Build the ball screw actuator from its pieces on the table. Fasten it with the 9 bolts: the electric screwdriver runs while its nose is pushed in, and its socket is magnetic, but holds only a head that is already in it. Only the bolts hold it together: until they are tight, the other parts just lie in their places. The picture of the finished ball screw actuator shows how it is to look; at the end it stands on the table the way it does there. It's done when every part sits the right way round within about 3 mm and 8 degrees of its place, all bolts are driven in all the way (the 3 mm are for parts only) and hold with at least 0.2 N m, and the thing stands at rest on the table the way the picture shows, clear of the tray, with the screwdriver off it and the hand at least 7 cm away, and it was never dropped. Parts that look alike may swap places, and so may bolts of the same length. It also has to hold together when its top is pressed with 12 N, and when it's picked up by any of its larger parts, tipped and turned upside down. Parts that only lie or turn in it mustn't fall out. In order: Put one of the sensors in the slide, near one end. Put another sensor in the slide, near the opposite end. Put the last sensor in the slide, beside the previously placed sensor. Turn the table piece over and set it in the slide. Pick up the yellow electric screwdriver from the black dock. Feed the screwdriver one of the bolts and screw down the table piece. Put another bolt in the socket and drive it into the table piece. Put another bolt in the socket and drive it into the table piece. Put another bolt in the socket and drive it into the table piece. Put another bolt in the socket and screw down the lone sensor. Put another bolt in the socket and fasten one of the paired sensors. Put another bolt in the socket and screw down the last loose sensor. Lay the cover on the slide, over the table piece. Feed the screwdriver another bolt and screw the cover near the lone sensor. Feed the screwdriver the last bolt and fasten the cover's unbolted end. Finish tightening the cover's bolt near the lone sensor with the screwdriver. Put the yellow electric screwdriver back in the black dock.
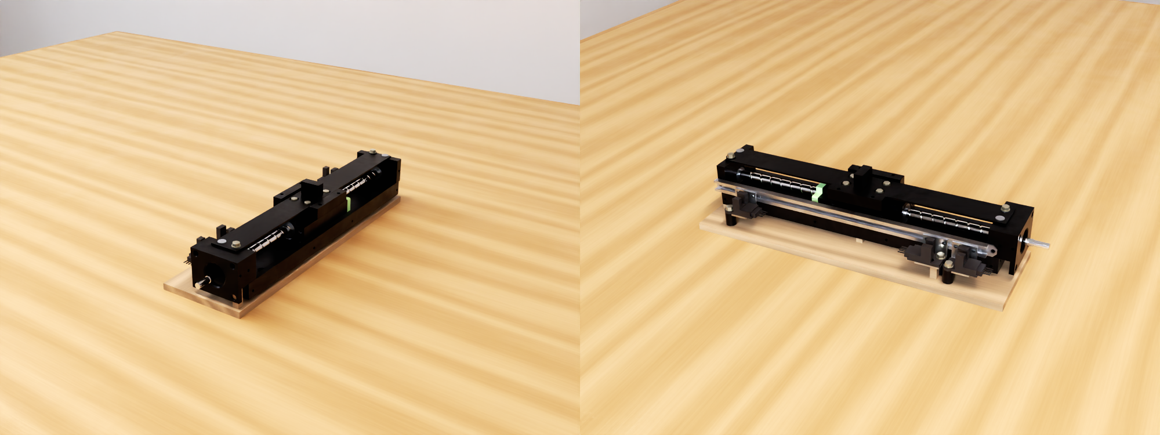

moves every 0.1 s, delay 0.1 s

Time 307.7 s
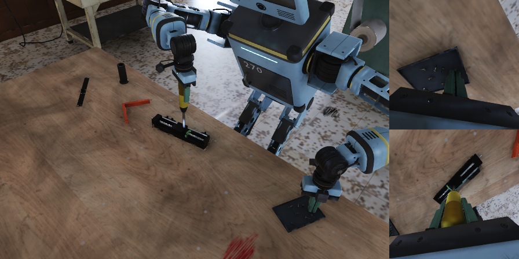C543 R488665477500600499456501590035e457609548 L599714386497599487598500480002e670637416

hold
hold
hold
hold
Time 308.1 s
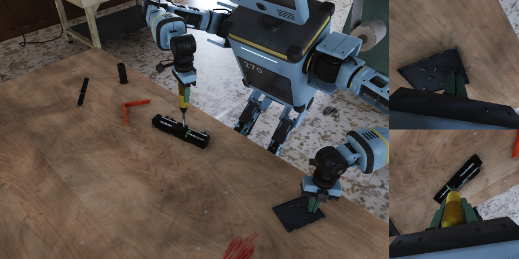C543 R488665477500600499456501590035e457609548 L599714386497599487598500480002e670637416

hold
hold
hold
hold
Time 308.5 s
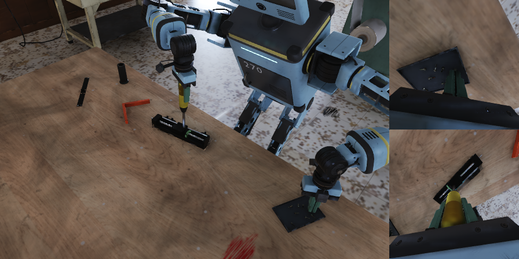C543 R488665477500600499456501590035e457609548 L599714386497599487598500480002e670637416

hold
hold
hold
hold
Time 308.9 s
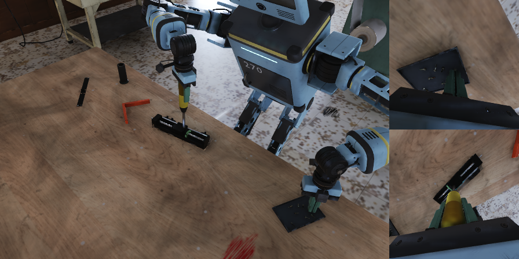C543 R488665477500600499456501590035e456609548 L599714386497599487598500480002e670637416

hold
hold
hold
L500498500
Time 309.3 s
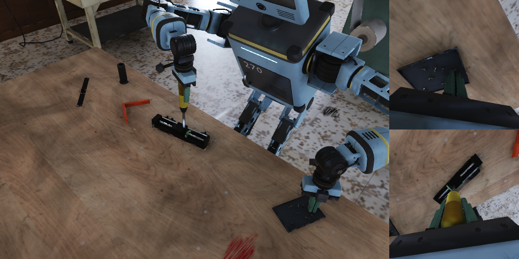C543 R488665477500600499456501590035e456609548 L599714386497599487598500480002e670637416

R500504500 L499490501
L493483505502497499500
R500504500 L480482514506491499500
L468483521509486499500e473495484
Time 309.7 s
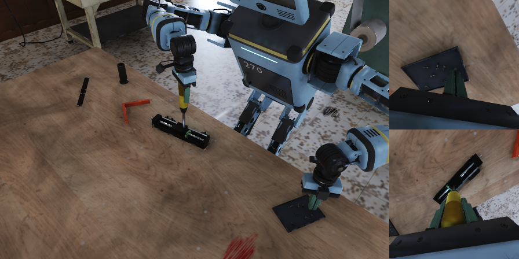C543 R488666477500600499456500590035e457609548 L598710387498599488598500481002e670637416

L462484525511483499500
L461485527512482500500
L461487527513482501500e469498486
L460486526515482502500
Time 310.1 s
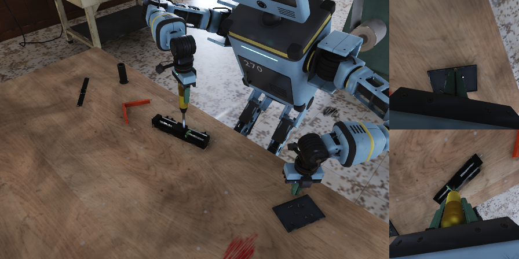C543 R488666477500600500456500590035e457608547 L582703398500600503600500506002e657636409

L460487526517482504500
R500503500 L459489527518482506500
L457491527520482508500
L454492527521482510500e483507496
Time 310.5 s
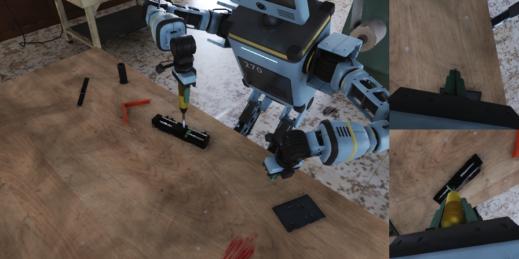C543 R488666477500600500456500590035e457609547 L564697409491596526594500533002e645636404

R500504500 L453494526522481512500
L453494526522481514500
L453495525521481516500
L452496524519481518500e496519502
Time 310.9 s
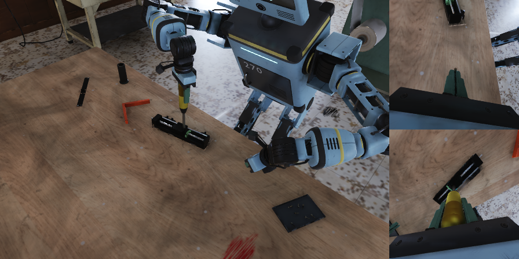C543 R488666477500600500456500590035e456609547 L544694421465580549581499558002e639641403

L453498525518481519500
L456500525517482520500
L460501522514483519500
L466500516510486516500
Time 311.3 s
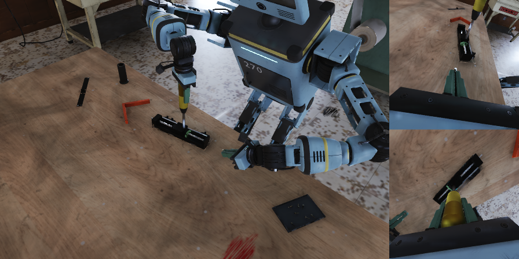C543 R488666477500600500456500590035e457609547 L523693432433551554562499578002e636651404

L477500511506490512500
L488500506503494508500
L495500502501497504500
R500503500500500500500
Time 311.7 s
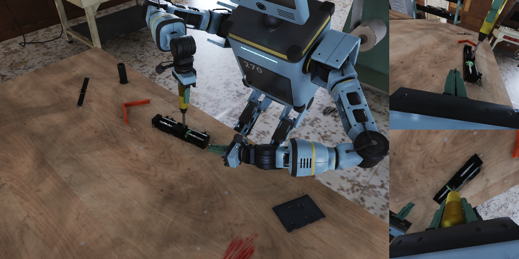C543 R488666477500600500456500590035e456609547 L512693438417531547549500587002e633661407

L500500500500500500500
hold
hold
hold
hold
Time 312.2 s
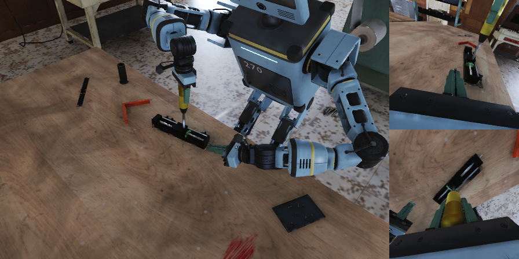C543 R488666477500600500456500590035e457609547 L512693438416530546548500588002e633662407

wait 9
R500500500
R501497500
R501493500
R501489500
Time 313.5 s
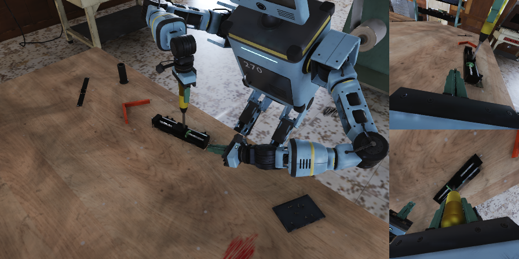C543 R488666477499600500456500590035e457609547 L512693438417530546548500588002e633662407

R504479497500498499500
R507474492500496500500
R515478480500491501500
R523485468500486500500
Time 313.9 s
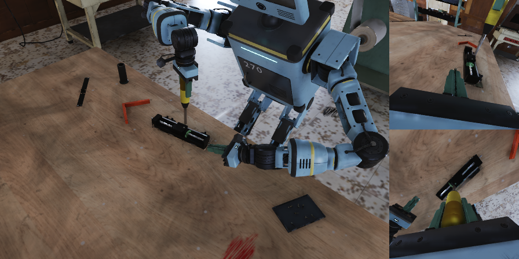C543 R490657474500600500452500588035e458606546 L512693438417530546548500588002e633662407

R526489463500484500500e522493461
R526489463500484500500
R526488463499483500500
R525488462499483500500
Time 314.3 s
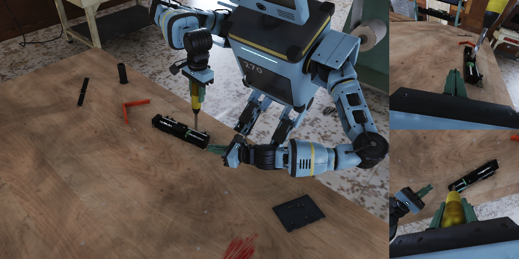C543 R502652458500600501432500573035e467603529 L512693438417530546548500588002e633662407

R523489464499485500500
R521491468499486500500
R516493477499489500500
R510495486500494500500
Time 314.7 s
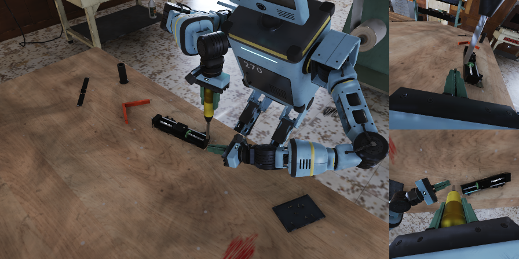C543 R512648443500600500417500556035e480603515 L512693438417530546548500588002e633662407

R504497494500497500500
hold
R500499500
hold
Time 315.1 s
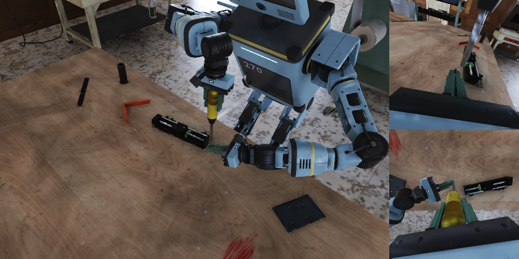C543 R514648441500600500415500552035e484603511 L512693438417530546548500588002e633662407

hold
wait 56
R498501498
R496503496
R496504496
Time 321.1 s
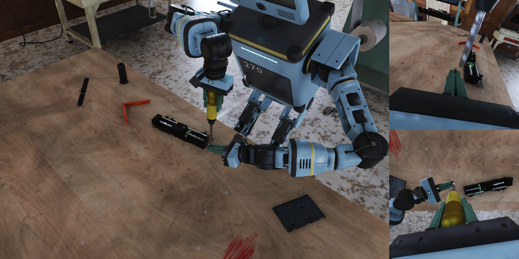C543 R513648440500600500415500552035e484604511 L512693438417530546548500588002e633662407

R498504497
R500503498
R500503499
hold
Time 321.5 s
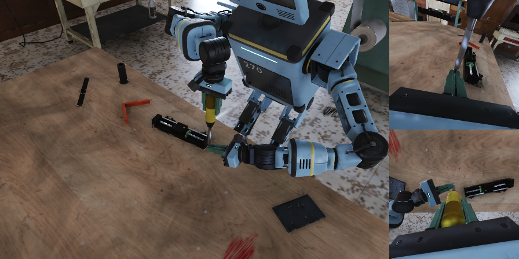C543 R512650439500600500415500552035e484605510 L512693438417530546548500588002e633662407

R499500500
R500499500
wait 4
R500499501
hold
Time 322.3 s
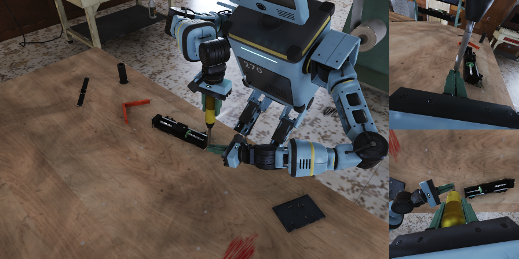C543 R512651439500600500415500552035e484605510 L512693438417530546548500588002e633662407

R499499500
R500499499500504500500
R501500499500510501500
R501499500500512501500
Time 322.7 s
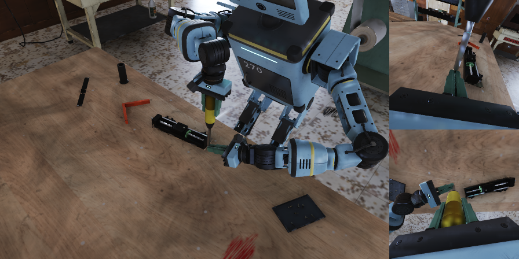C543 R512651439500600500417500556035e484605510 L512693438417530546548500588002e633662407

R500498501500511500500
R500499500500511500500 L500499500
R500499500500511500500
R500499500500504500500
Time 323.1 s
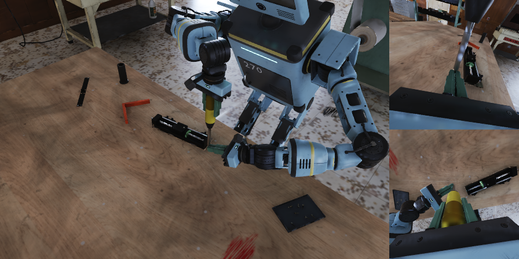C543 R512651439500600500428500570035e484605510 L512693438417530546548500588002e633662407

R500499500500494500500
R500499500500491501500
R500500500500492501500
R500499500500495500500
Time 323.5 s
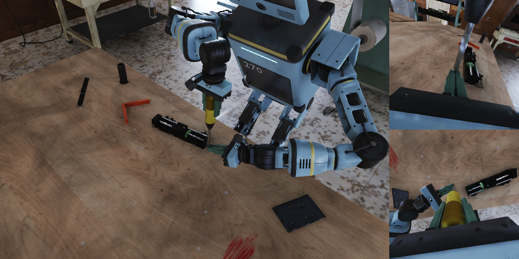C543 R512651439500600500424500565035e484605510 L512693438416530546548500588002e633662407

R500499501
hold
hold
hold
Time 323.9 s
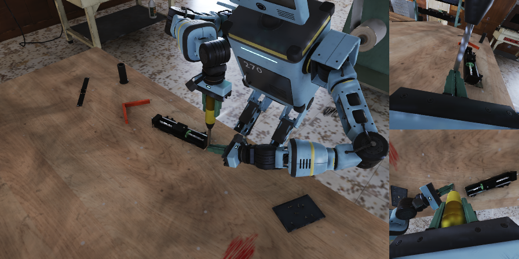C543 R512651439500600500422500563035e484605510 L512693438417530546548500588002e633662407

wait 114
L500500500500500500514
L500501500500500500509
hold
L505501498500500499500
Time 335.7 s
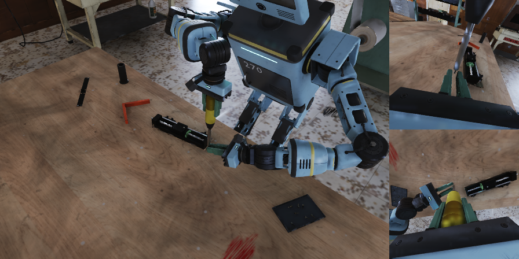C543 R512651439500600500422500563035e484605510 L512693438417530546548500588011e633662407

L512503493499500498500
R498496503500501500500 L520506484495502492500e512480495
R494493507500502500500 L527509475491504484500
R486495516500505500500 L533509469487505479500
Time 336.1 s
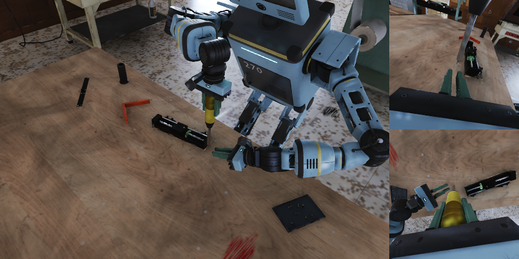C543 R512650440500600500423500563035e484605510 L518695433421540546550500587011e637658406

R478501526500508500500e476495525 L537509468485505475500
R473505533500510500500 L539508465483505474500
R472504537500511500500 L539507462482505474500e500470497
R471503537500511500500 L539507461482505474500
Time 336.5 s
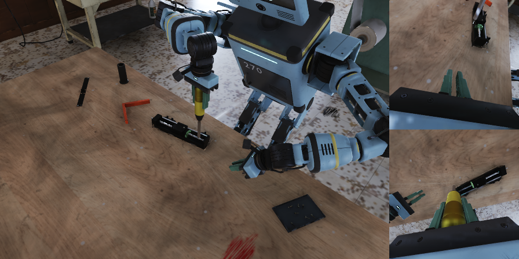C543 R502652451500600499431500573035e474603521 L535699418445575537556500583011e640643404

R471503536500511500500 L540507461482505475500
R471504535501511500500 L542508461482506475500
R470503535501512500500 L542507460481506475500e492485498
R472505533500511500500e483504537 L540506460480505476500
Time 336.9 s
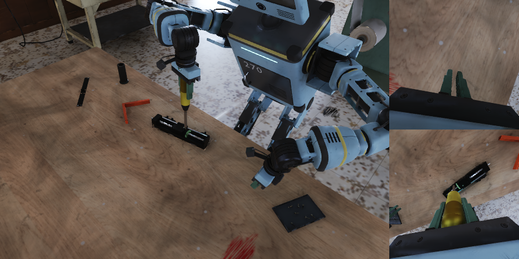C543 R489654467500600500445500583035e462604537 L553702400479596517562500578011e639635403

R475507530500509500500 L538502460479505476500
R483509520500506500500 L537501460479506477500
R493513509 L539505461479506477503
R499508501 L535506464481505480500
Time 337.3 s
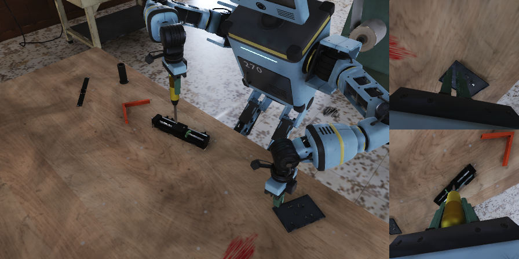C543 R479658478500600499455500590035e456607551 L570703383514598486568500573012e636629403

R501503500 L529509471484504484496
L519513481489503489500
L507515492
L501511498499501498500
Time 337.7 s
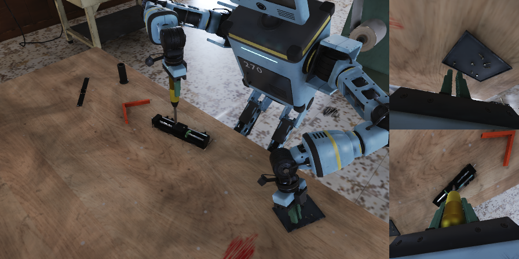C543 R480660478500600500455500589035e456608552 L581708372532589467572500570010e634630402

hold
hold
hold
R500499500
hold
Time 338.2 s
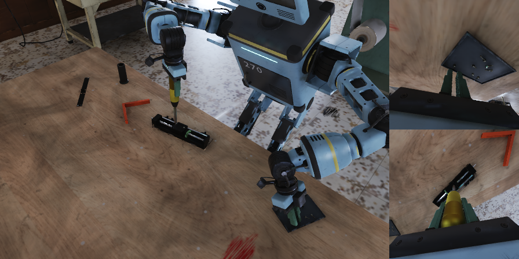C543 R480660478500600500455500589035e456608552 L581709372533588466572500569010e633631402

hold
hold
hold
hold
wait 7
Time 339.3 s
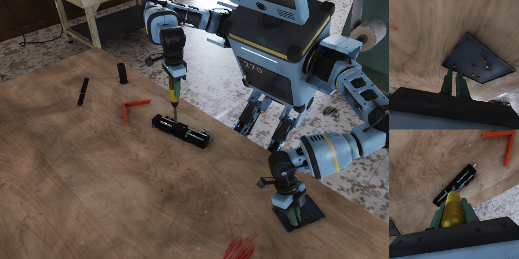C543 R480660478500600500455500589035e456608552 L581709372533588466572500569010e633631402

hold
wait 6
R500500500
R501502499
R501504498
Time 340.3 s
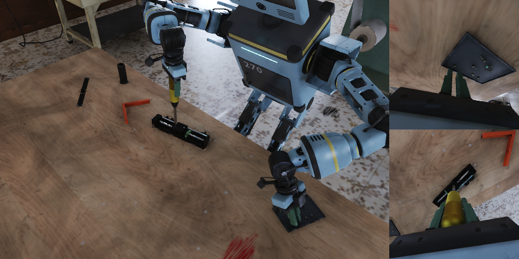C543 R480660478500600500455500589035e456608552 L581709372533588466572500569010e633631402

R501503499
R501502500
R501502500
R500501500
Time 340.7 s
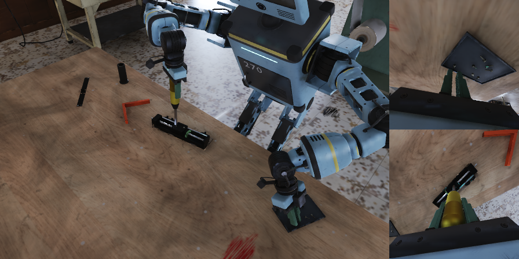C543 R480662478500600500455500589035e455609551 L581709372533588466572500569010e633631402

R499500499
hold
R502499500
R503499501
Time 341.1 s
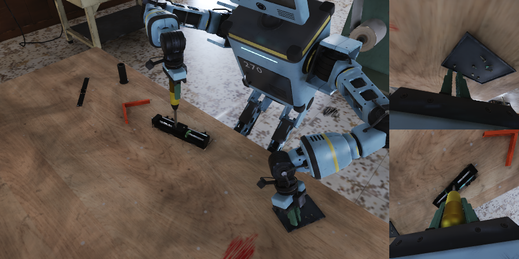C543 R480662478500600500455500589035e455609551 L581709372533588466572500569010e633631402

R501499502
R499500502500501500500
R498500501
R498500500
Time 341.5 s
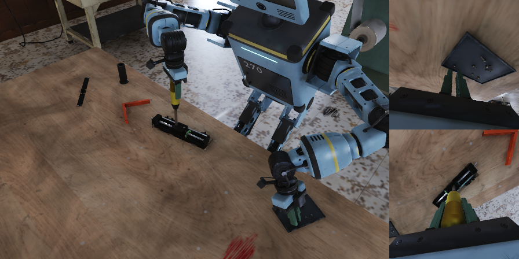C543 R480662478500600500456500590035e455609551 L581709372533588466572500569010e633631402

R499500499
R500500498
R502500499
R503500500
